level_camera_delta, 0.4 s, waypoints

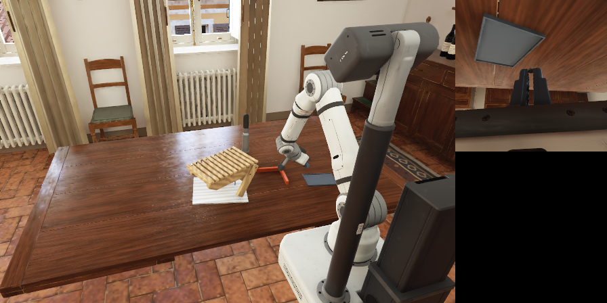R 374 793 1226, 57 72 39, -60 4 80, 6. Base. Camera 874, 0 50 86, 100 0 0

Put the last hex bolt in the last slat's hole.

R424470495482549524494 B500500500
